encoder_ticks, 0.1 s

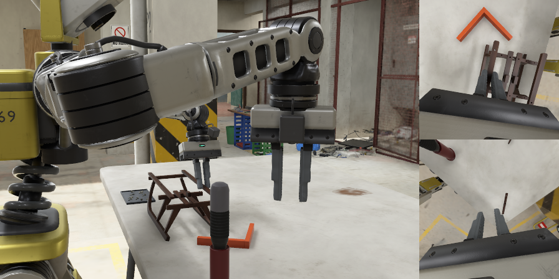R joints 116 90 -102 116 -84 102 -33, 330 -410 271, 0 0 -100, 87 -50 0, 24. L joints 63 62 -76 110 -90 71 -46, 402 208 119, 0 -35 -94, -100 0 1, 11. Torso joints 418. Base. Camera 24 -956 447, 32 93 -16, 95 -32 0
3364,3069,888,3366,1096,3210,1668,24,2764,2752,1189,3297,1018,2854,1524,11,418,0,0,2048

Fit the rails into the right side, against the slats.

3363,3069,888,3367,1095,3208,1668,24,2775,2754,1163,3295,1020,2838,1521,0,418,0,0,2048
